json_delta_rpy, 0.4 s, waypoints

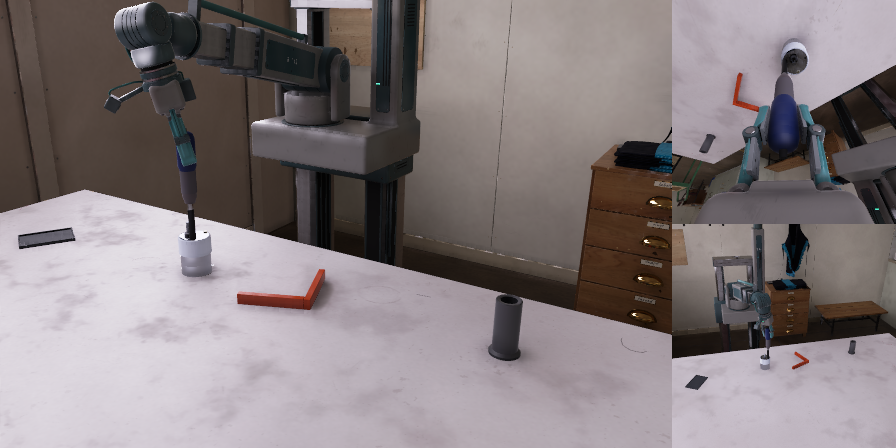R 594 110 243, -18 16 -97, -64 -77 -1, 34. Base. Camera 1387 972 515, -78 -53 -34, -56 83 0

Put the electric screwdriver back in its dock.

{"arm": {"position": {"x": -3.4, "y": 0.0, "z": 14.0}, "rotation": {"roll": 0.2, "pitch": -0.4, "yaw": -0.1}, "grip": 0.00}, "base": {"forward": 0.0, "left": 0.4, "turn_left": 0.0}}
